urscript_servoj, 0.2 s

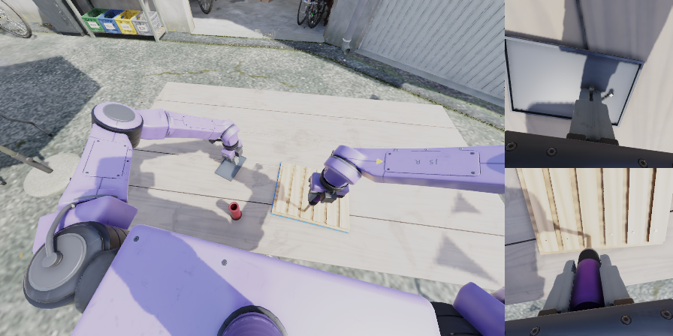R joints 130 40 42 133 83 67 54, 358 -149 934, 0 0 -100, 7 -100 0, 30. L joints 91 34 54 84 82 63 102, 530 198 776, -1 -5 -100, 96 -28 0, 2. Torso joints 771. Base. Camera 115 15 1470, 49 11 -86, 22 -97 0
servoj([2.2723, 0.6981, 0.7371, 2.3158, 1.4531, 1.1696, 0.9421]) # right
rq_move(173) # right
servoj([1.5899, 0.6010, 0.9421, 1.4588, 1.4294, 1.0923, 1.7863]) # left
rq_move(250) # left
set_torso([0.771])
set_base([0.000, 0.000, 0.0000])

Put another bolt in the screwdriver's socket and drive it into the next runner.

servoj([2.2631, 0.6970, 0.7315, 2.3159, 1.4432, 1.1595, 0.9501]) # right
rq_move(199) # right
servoj([1.5859, 0.5998, 0.9434, 1.4548, 1.4323, 1.0908, 1.7831]) # left
rq_move(255) # left
set_base([0.000, 0.000, -0.0001])
